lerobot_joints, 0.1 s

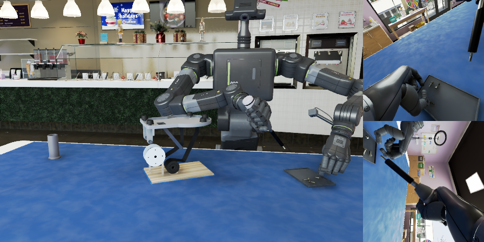R joints 61 19 -69 101 -3 -54 10, 608 29 184, 83 -16 -53, 38 86 34, 0, tips 36 65 102, 20 36 71, 5 34 71, -9 29 66, -21 28 66. L joints 60 54 -69 89 73 -42 23, 555 238 29, -7 -27 -96, -97 25 0, 3, tips 17 -34 106, 18 -60 108, 7 -43 74, -10 -41 66, -21 -39 60. Torso joints 253. Base. Camera 1491 -43 381, -97 -17 -20, -18 98 -1
{"right_j1.pos": 61.2, "right_j2.pos": 19.4, "right_j3.pos": -68.6, "right_j4.pos": 100.7, "right_j5.pos": -3.4, "right_j6.pos": -54.3, "right_j7.pos": 10.2, "right_grip.pos": 0, "right_thumb_x.pos": 36.2, "right_thumb_y.pos": 65.3, "right_thumb_z.pos": 102.1, "right_index_x.pos": 19.7, "right_index_y.pos": 35.5, "right_index_z.pos": 71.4, "right_middle_x.pos": 5.4, "right_middle_y.pos": 33.9, "right_middle_z.pos": 71.0, "right_ring_x.pos": -8.6, "right_ring_y.pos": 29.5, "right_ring_z.pos": 66.5, "right_little_x.pos": -21.0, "right_little_y.pos": 28.1, "right_little_z.pos": 66.1, "left_j1.pos": 60.3, "left_j2.pos": 53.8, "left_j3.pos": -69.1, "left_j4.pos": 89.1, "left_j5.pos": 72.6, "left_j6.pos": -42.3, "left_j7.pos": 23.0, "left_grip.pos": 3, "left_thumb_x.pos": 17.3, "left_thumb_y.pos": -34.0, "left_thumb_z.pos": 106.2, "left_index_x.pos": 18.3, "left_index_y.pos": -60.4, "left_index_z.pos": 108.3, "left_middle_x.pos": 6.6, "left_middle_y.pos": -43.1, "left_middle_z.pos": 74.0, "left_ring_x.pos": -9.8, "left_ring_y.pos": -40.7, "left_ring_z.pos": 65.9, "left_little_x.pos": -21.3, "left_little_y.pos": -38.7, "left_little_z.pos": 59.8, "t1.pos": 253.1, "forward.pos": 0.0, "left.pos": 0.0, "turn_left.pos": 0.0}

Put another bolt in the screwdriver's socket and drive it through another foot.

{"right_j1.pos": 67.3, "right_j2.pos": 26.8, "right_j3.pos": -69.3, "right_j4.pos": 105.8, "right_j5.pos": 4.3, "right_j6.pos": -52.3, "right_j7.pos": 2.5, "right_grip.pos": 0, "right_thumb_x.pos": 34.0, "right_thumb_y.pos": 71.2, "right_thumb_z.pos": 98.6, "right_index_x.pos": 20.9, "right_index_y.pos": 44.6, "right_index_z.pos": 53.6, "right_middle_x.pos": 5.2, "right_middle_y.pos": 42.8, "right_middle_z.pos": 57.0, "right_ring_x.pos": -10.5, "right_ring_y.pos": 44.3, "right_ring_z.pos": 54.6, "right_little_x.pos": -22.8, "right_little_y.pos": 40.2, "right_little_z.pos": 46.1, "left_j1.pos": 63.0, "left_j2.pos": 49.8, "left_j3.pos": -71.0, "left_j4.pos": 84.6, "left_j5.pos": 75.4, "left_j6.pos": -43.9, "left_j7.pos": 11.9, "left_grip.pos": 3, "left_thumb_x.pos": 17.2, "left_thumb_y.pos": -33.7, "left_thumb_z.pos": 106.2, "left_index_x.pos": 17.9, "left_index_y.pos": -60.8, "left_index_z.pos": 108.2, "left_middle_x.pos": 6.6, "left_middle_y.pos": -43.2, "left_middle_z.pos": 74.1, "left_ring_x.pos": -9.8, "left_ring_y.pos": -40.9, "left_ring_z.pos": 66.0, "left_little_x.pos": -21.1, "left_little_y.pos": -38.7, "left_little_z.pos": 59.8, "t1.pos": 253.3, "forward.pos": 0.0, "left.pos": 0.0, "turn_left.pos": 0.0}
